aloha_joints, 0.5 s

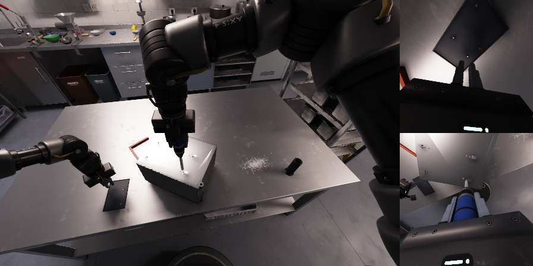R joints 119 -9 -104 95 -68 27 15, 439 67 1139, 1 0 -100, 0 -100 0, 37. L joints 68 55 -102 88 -59 -11 158, 459 442 801, 0 -1 -100, -61 80 0, 12. Torso joints 821. Base. Camera 130 0 1516, 68 0 -73, -1 -100 0
[1.184, 0.959, -1.778, 1.530, -1.031, -0.196, 2.764, 0.11, 2.080, -0.165, -1.820, 1.650, -1.193, 0.464, 0.270, 0.33, 0.821, 0.000, 0.000, 0.000]

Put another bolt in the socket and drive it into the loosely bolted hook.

[1.184, 0.960, -1.778, 1.532, -1.031, -0.197, 2.764, 0.11, 2.039, -0.171, -1.843, 1.652, -1.179, 0.421, 0.273, 0.00, 0.821, 0.000, 0.000, 0.000]
